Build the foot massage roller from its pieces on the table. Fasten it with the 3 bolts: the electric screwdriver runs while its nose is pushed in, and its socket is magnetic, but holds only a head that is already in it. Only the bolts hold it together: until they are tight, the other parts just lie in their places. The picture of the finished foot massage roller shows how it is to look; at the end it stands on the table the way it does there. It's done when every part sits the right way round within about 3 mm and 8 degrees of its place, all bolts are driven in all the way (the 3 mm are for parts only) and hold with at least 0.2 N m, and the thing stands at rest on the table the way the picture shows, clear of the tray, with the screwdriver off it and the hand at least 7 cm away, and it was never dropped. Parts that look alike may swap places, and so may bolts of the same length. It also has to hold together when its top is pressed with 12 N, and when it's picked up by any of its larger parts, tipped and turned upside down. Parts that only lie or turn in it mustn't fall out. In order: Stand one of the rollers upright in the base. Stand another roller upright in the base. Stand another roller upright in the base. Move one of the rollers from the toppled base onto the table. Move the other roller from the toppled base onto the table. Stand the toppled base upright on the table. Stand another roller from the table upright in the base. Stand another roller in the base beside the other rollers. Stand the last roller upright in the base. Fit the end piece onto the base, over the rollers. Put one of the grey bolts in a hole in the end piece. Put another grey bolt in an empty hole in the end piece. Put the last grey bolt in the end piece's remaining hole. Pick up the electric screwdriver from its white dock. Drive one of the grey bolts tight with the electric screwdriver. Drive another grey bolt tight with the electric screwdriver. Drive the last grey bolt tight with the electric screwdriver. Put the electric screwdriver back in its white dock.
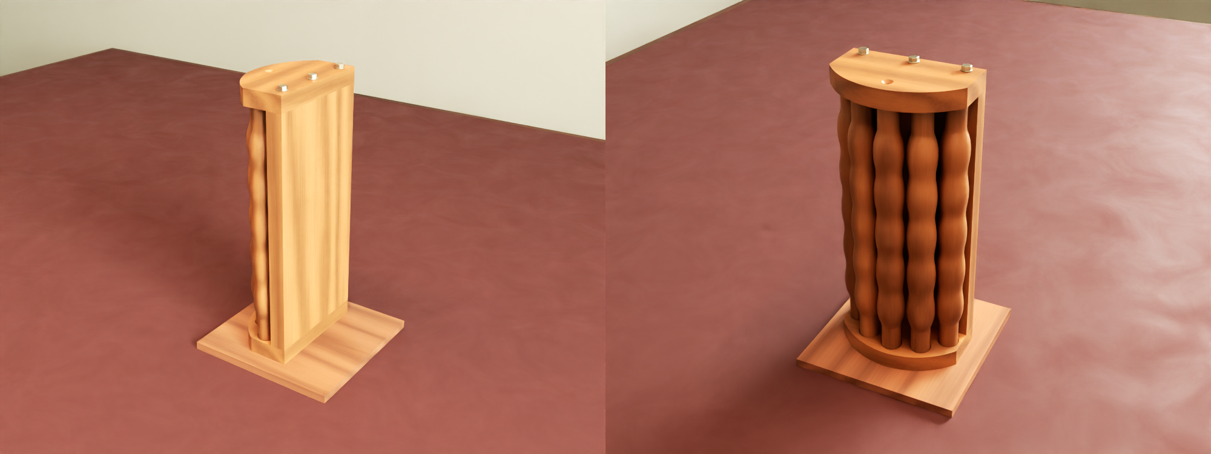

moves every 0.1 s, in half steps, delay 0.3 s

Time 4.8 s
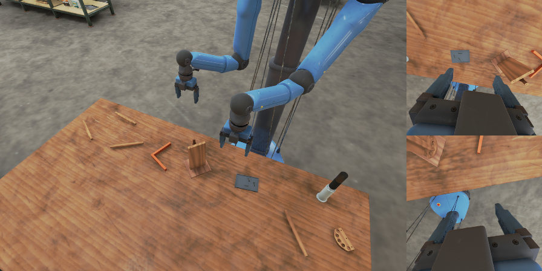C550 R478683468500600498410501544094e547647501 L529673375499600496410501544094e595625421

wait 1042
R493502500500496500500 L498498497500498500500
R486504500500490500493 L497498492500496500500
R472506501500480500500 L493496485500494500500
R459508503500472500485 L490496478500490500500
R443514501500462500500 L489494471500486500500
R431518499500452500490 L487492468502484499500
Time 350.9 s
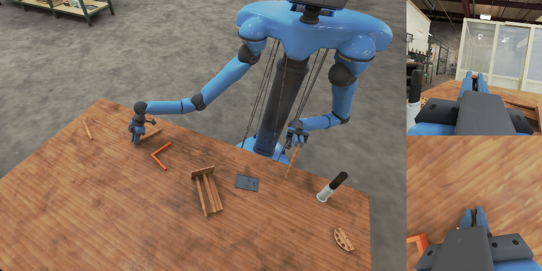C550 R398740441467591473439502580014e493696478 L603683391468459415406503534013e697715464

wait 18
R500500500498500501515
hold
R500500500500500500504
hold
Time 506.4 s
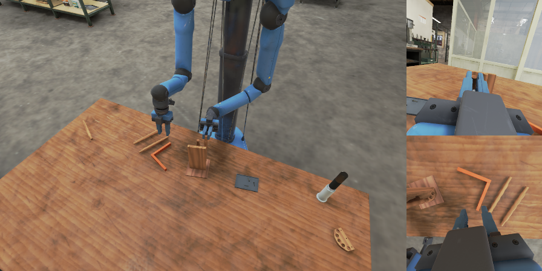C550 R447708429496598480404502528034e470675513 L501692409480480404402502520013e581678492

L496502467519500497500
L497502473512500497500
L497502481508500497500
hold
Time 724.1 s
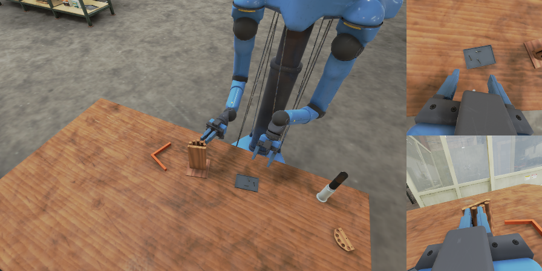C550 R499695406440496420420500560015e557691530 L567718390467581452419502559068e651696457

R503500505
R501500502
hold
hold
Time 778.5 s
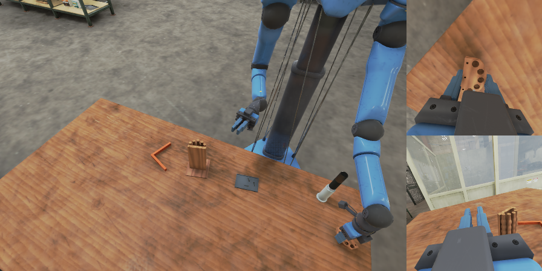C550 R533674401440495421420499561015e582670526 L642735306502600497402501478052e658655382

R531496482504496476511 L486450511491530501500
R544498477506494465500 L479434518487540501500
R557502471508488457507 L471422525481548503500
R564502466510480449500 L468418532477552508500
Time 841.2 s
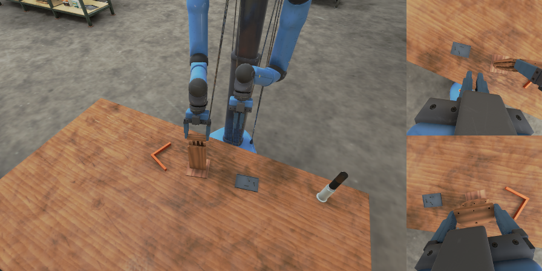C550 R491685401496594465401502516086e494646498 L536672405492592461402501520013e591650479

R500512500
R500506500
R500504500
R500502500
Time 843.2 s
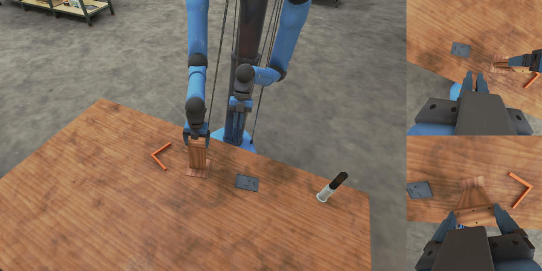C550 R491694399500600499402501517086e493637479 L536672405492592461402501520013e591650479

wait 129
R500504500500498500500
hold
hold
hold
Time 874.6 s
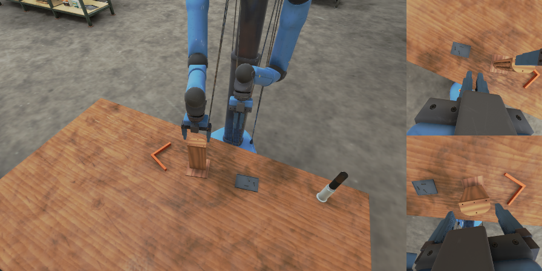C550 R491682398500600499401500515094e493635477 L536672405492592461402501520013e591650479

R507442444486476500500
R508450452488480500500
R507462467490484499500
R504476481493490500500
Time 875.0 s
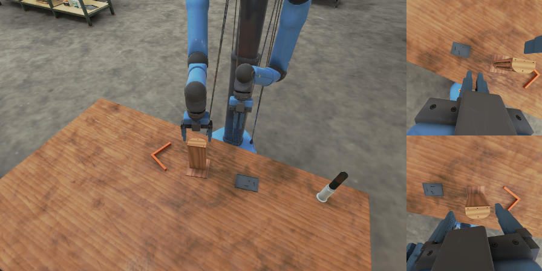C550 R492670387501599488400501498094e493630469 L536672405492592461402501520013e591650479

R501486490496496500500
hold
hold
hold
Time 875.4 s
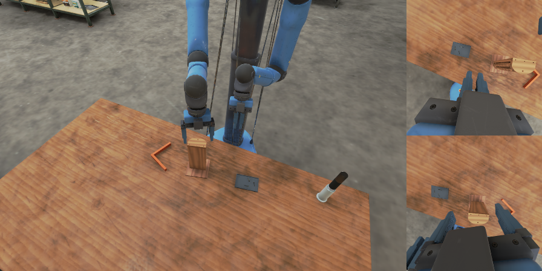C550 R493663381502598483401500488094e493628466 L536672405492592461402501520013e591650479

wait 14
R500504500 L500504500
R500514500e500516500 L500516500e500516500
R501530502e500534500 L500530500e499534498
R500542500e500546500 L500542500e499546498
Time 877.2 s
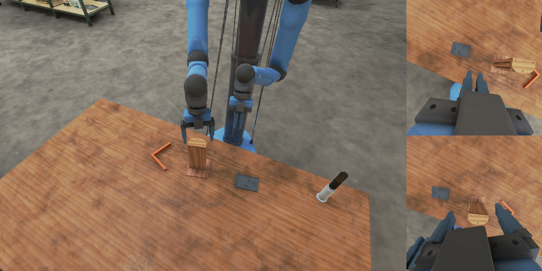C550 R493662380502598482401500488094e493628466 L536672405492592461402501520013e591650479

R500550500e499552498 L499550498e499554498
R500558500e499560498 L500558500e499562498
R500562500e499568498 L501560502e499570498
R500560500e500572496 L501560502e498576497
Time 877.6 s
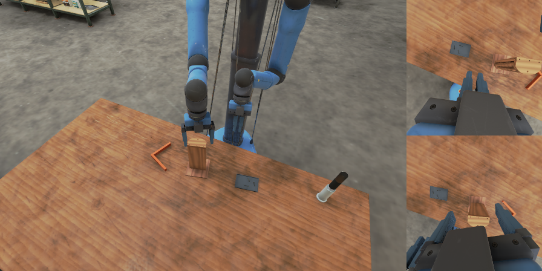C550 R493669381502598482401500488094e493634466 L536678405492592461402501520013e591657479

R500554500e498572494 L501554502e494578494
R500544500e499568491 L500546500e493576493
R500532500e499558491 L500534500e493568493
R500516500e499542491 L500518500e493552493
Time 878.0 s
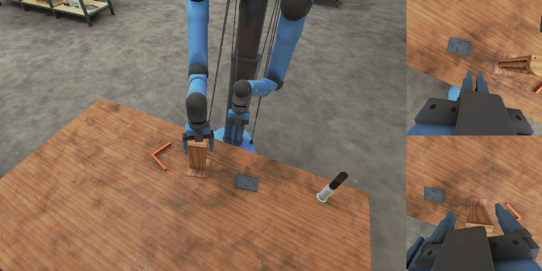C550 R493684381502598482401500488094e493647468 L536693405493592461402501520013e591669480

R500504500
hold
hold
hold
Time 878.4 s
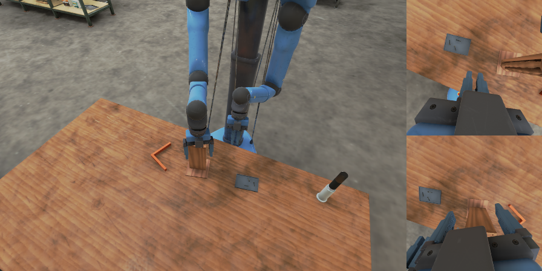C550 R493690381502598482401500488094e493655467 L536700405493592461402501520013e591678479

hold
hold
hold
hold
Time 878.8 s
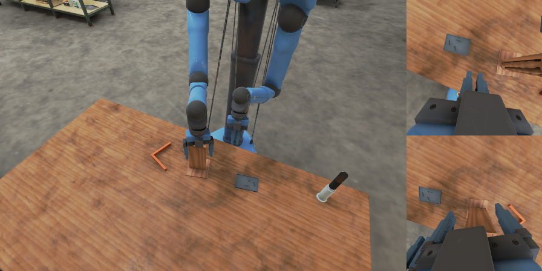C550 R493690381502598482401500488094e493654467 L536699405492592461402501520013e591677479

R500500500
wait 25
L502500499500498500500
L505504497503494501500
L506508491504488500500
L511514484504480500500
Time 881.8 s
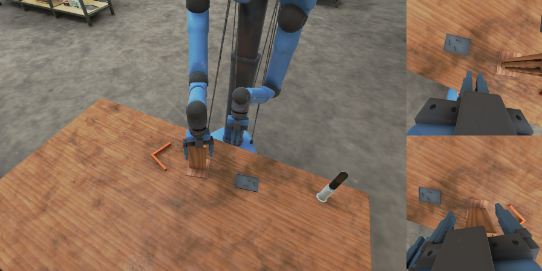C550 R493690380502598482401500488094e493654466 L536700405492592461402501520013e591677479

L515524476506470498500
L521530470509460499500
L524536463512452500500
L528540458513448501500
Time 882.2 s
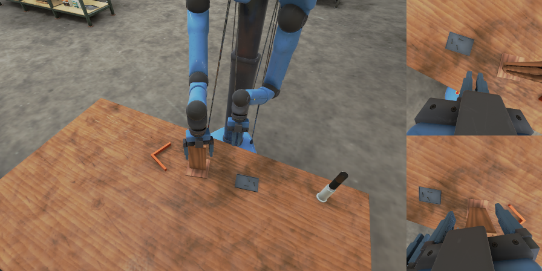C550 R493690380502598482401500488094e493654467 L537702403496593463401500511013e589677478

L529540456512444504500
L529540456513442506500
L529540456512440507500
L526540455510442508500
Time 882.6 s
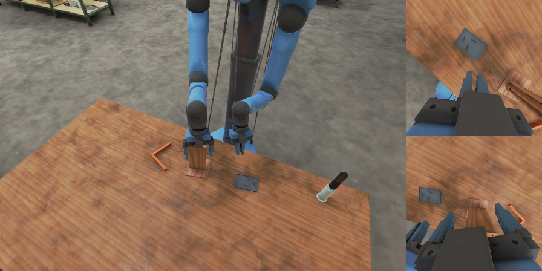C550 R493690380502598482401500488094e493654467 L543710395507595471403500476013e585677471

L525540453510442508500
L523540454509442511500
L523540457508444512500
L522534460505450511500
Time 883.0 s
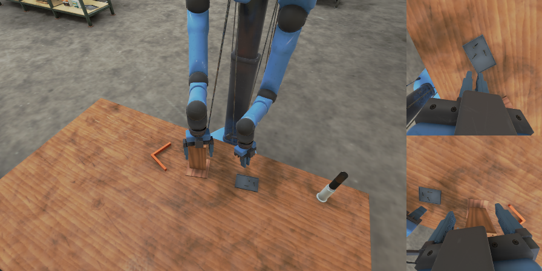C550 R493690380502598482401500488094e493654467 L551721383511598486427498432013e580674458

L518528465504456510500
L513524473503464508500
L510518479502474506500
L506510487500484504500
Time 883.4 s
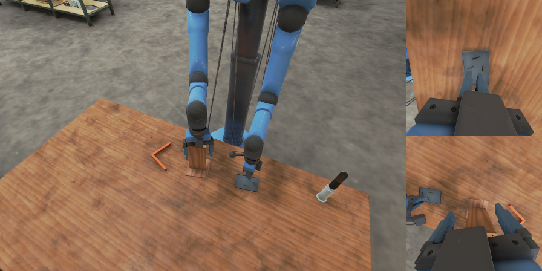C550 R493690380502598482401500488094e493654467 L556730374506600495460497408013e580671449

L503504493499492503500
hold
hold
hold
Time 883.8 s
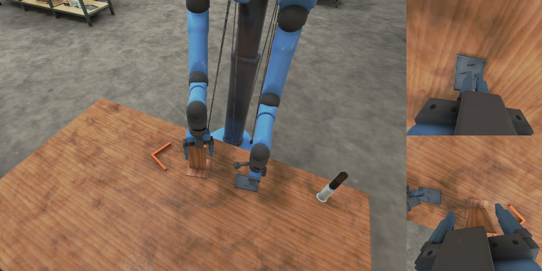C550 R493690380502598482401500488094e493654467 L558733370502600497477497403013e580670446

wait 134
L500500500
L498502501500502500500
L492506503500506500500
L483510504500510500500
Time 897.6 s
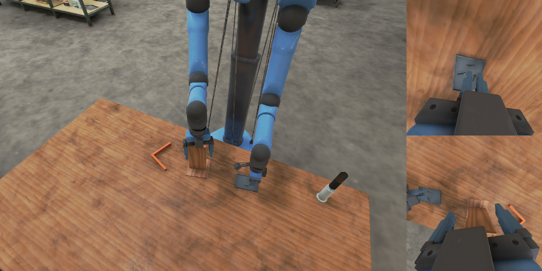C550 R493690380502598482401500488094e493654466 L558733370502600496478497403013e580670446

L477512505499514498500
L473514506499516498500
L471516507500518500500
L474516507500518500500
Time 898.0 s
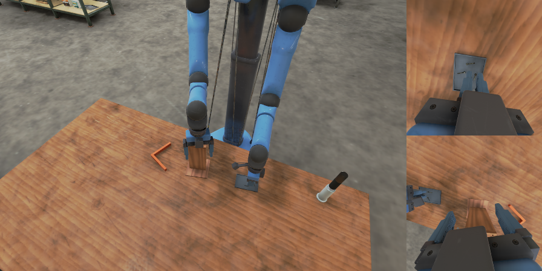C550 R493690380502598482401500488094e493654467 L555736371502600496471497404013e579670446

L478516507500514500500
L483514506500510500500
L490512504500506500500
L497508502
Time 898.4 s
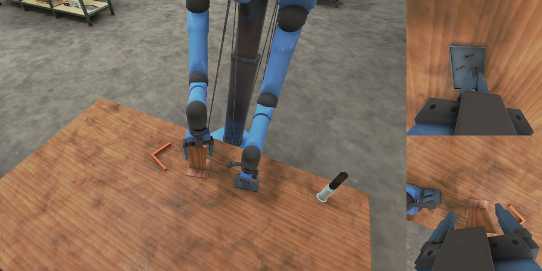C550 R493690380502598482401500488094e493654467 L550739372503600496460497408013e577670446

L498504501
hold
hold
L501500502500500500487
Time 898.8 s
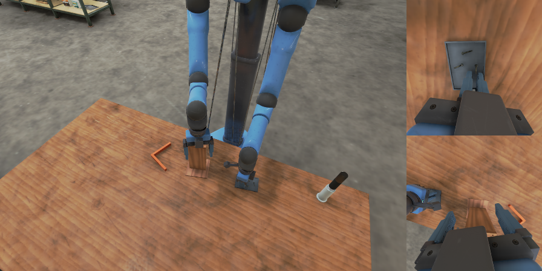C550 R493690380502598482401500488094e493654466 L548741372503600496456498410013e576669445

hold
hold
hold
L500498500
hold
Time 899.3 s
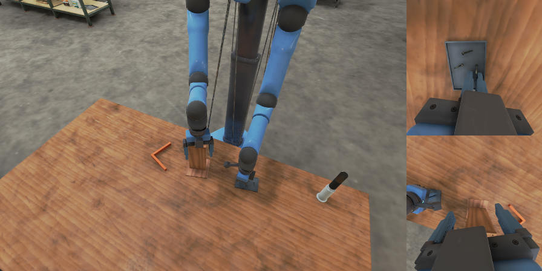C550 R493690380502598482401500488094e493654466 L548742373503600496456498410002e576669445

hold
L501498502
L503496505
L504498507
L504502507500500500515
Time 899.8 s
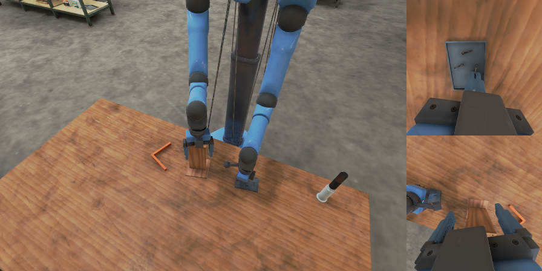C550 R493690380502598482401500488094e493654466 L548741373503600496456498410002e576669445

L504502502500500500511
hold
hold
hold
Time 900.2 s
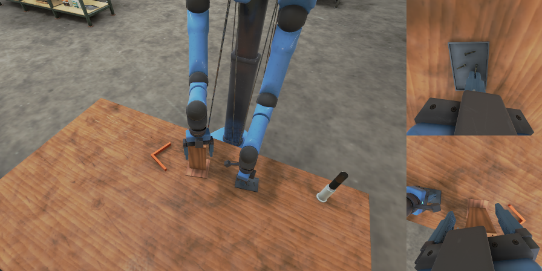C550 R493690380502598482401500488094e493654466 L548742374502600496456497410006e577670447

hold
hold
L501494502
L501488502
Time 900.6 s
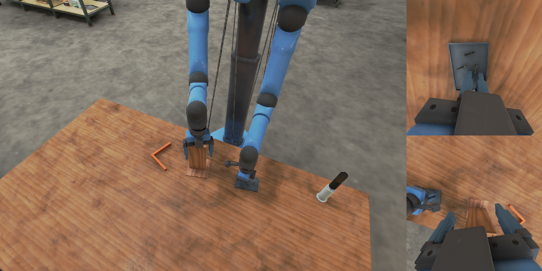C550 R493690380502598482401500488094e493654466 L549742374503600496456498410013e577670447

L504486500500498500500
L508488497500494500500
L516490495500492500500
L522488490500488500500
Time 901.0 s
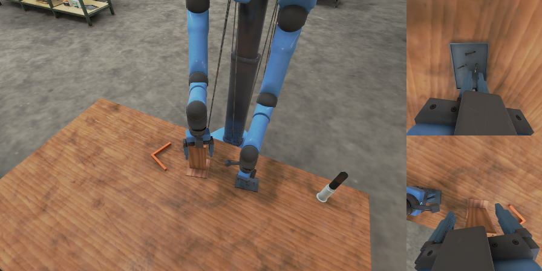C550 R493690380502598482401500488094e493654466 L549740374502600496456497410013e577670447

L524488489500486500500
L522490490500488500500
L517492494500492500500
L510494496500494500500
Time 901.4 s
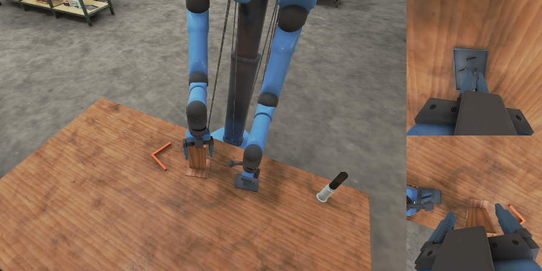C550 R493690380502598482401500488094e493654467 L553737372503600496465497406013e578670447

hold
L502500499
hold
hold
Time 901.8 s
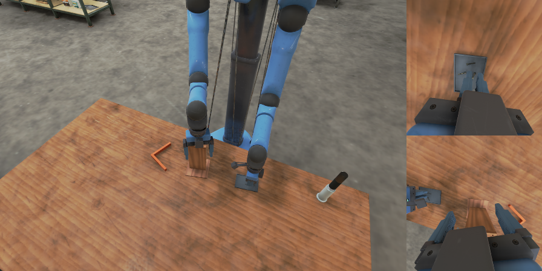C550 R493690380502598482401500488094e493654466 L556736371503600496469497405013e579670447

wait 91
L500502500500504500500
L500508500500510500500
L500516500500518500500
L500520500500522500500
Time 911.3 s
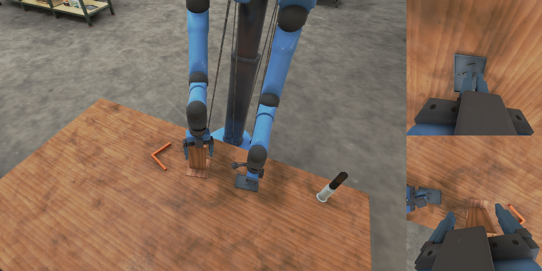C550 R493690380502598482401500488094e493654466 L556736371503600496468497405013e579670446

L500518500500518500500
L500512500
L500508500
L500504500
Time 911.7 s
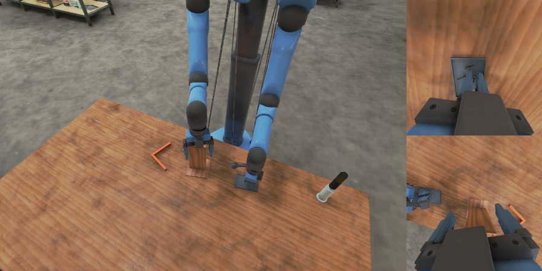C550 R493690380502598482401500488094e493654467 L556740371503600496455498411013e579670446

L500502500
hold
hold
L500500500500500500487
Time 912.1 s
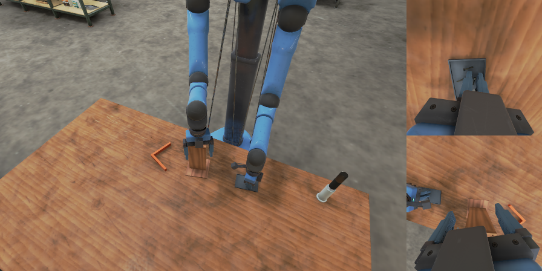C550 R493690380502598482401500488094e493654467 L556742371503600496455498411013e579670446

hold
hold
hold
hold
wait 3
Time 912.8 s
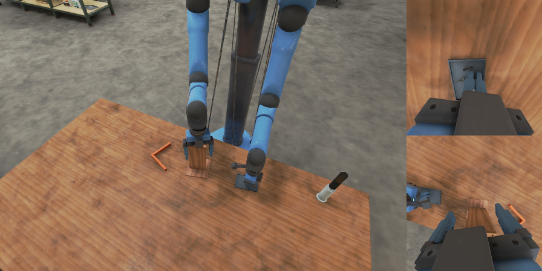C550 R493690380502598482401500488094e493654467 L556742371503600496455498411006e579670445

L500498500
L500488500
L501478502
L501474502
L502476499
L502486499
hold
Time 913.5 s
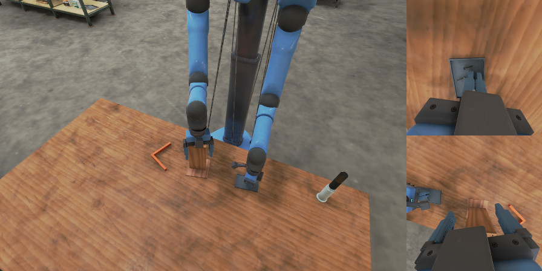C550 R493690380502598482401500488094e493654467 L556739371502600496455498411006e579670446

hold
hold
hold
hold
hold
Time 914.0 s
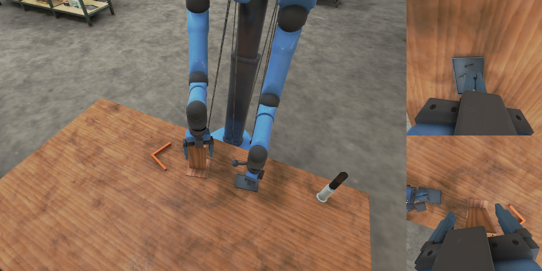C550 R493690380502598482401500488094e493654466 L556736371503600496455498411006e579670446

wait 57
R498496501497498499500 L498496501499502498500
R495488503494498499500 L496494500498506497500
R488478510489494498500 L493486500497512495500
R479468518481488496500 L489478502495520492500
R465466531475478494500 L483468504491530486500
R451466546471468492500 L478460502489538483500
R440476559472456489500 L471452502485544481500
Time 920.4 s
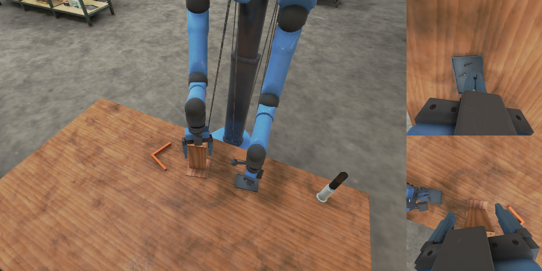C550 R492687381504597477401500486094e492656469 L555735370505600495451498413006e579670447

R435490570473448487500 L466444503481550481500
R437508573477446486500 L463440502479554482500
R444522569483448487500 L462442503479554485500
R456530557489456490500 L460442504478554488500
